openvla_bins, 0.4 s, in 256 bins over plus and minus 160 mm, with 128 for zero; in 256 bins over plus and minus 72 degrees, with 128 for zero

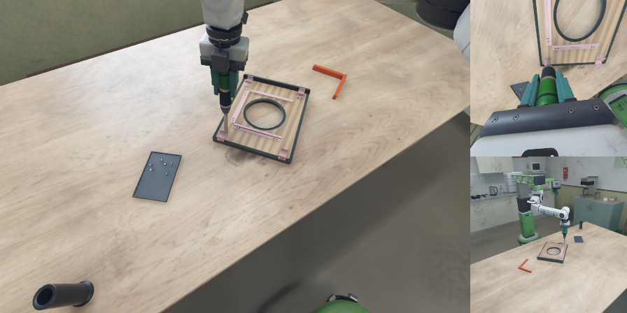R -24 -168 521, -2 56 83, 98 19 -10, 31. Base. Head -31 59. Camera 547, 0 -51 -86

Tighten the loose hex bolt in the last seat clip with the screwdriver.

129 128 129 128 128 128 1 128 128 128 128 128
